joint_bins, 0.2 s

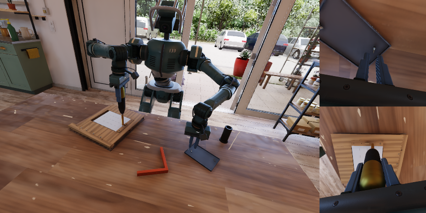R joints 98 27 -88 82 -84 96 -34, 518 -117 221, 0 -1 -100, 100 -1 0, 36. L joints 72 42 -81 75 -101 84 32, 543 271 38, -1 -1 -100, -2 -100 1, 15. Torso joints 340. Base. Camera 1106 177 563, -85 -14 -51, -21 97 8

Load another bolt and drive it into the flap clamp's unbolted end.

128 128 128 128 128 128 128 1 128 128 128 129 127 128 131 34 128 128 128 128
